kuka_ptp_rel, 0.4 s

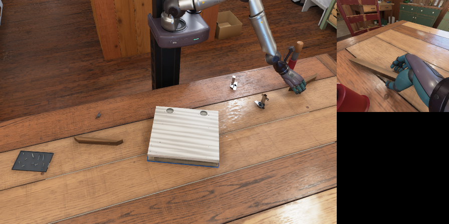R joints -60 71 -14 76 -21 -17 77, 460 568 28, -14 51 -85, 94 33 4, 43, tips 15 18 125, 21 76 126, 4 76 125, -12 77 122, -27 79 109. Torso joints 705. Base. Camera 1367 -459 1087, -64 21 -74, 30 95 1

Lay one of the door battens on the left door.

PTP_REL {A1 -0.03, A2 0.02, A3 -0.01, A4 0.00, A5 0.07, A6 -0.01, A7 -0.04}
GRIP(31.9)
SET_thumb({thumb_x -0.1, thumb_y 7.3, thumb_z 0.0})
SET_index({index_x 0.0, index_y -6.2, index_z 0.0})
SET_middle({middle_x 0.0, middle_y -4.8, middle_z 0.6})
SET_ring({ring_x 0.0, ring_y -4.8, ring_z 0.0})
SET_little({little_x 0.0, little_y -5.0, little_z 0.0})
